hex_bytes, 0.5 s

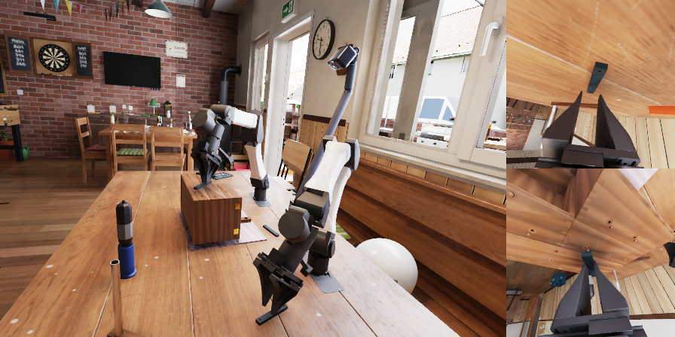R -145 279 890, -20 87 -45, 92 0 -40, 13. L 74 453 517, -52 77 -38, 61 2 -79, 28. Camera 483, 2 24 97, 100 -7 0

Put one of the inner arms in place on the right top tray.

8167DF84682582D7E9F758008018008008008009FF
